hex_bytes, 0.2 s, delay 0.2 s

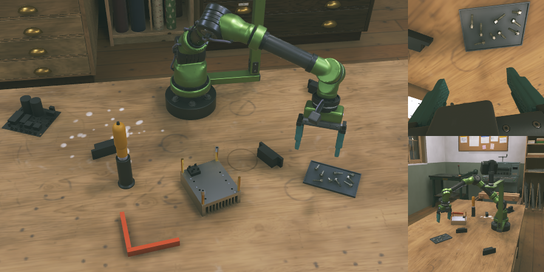R 304 931 1014, -3 99 -17, 95 -2 -30, 94. Camera 1070, 0 66 75, 100 0 0

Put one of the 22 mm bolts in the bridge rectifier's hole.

8F890F83C7FD7D773E00B
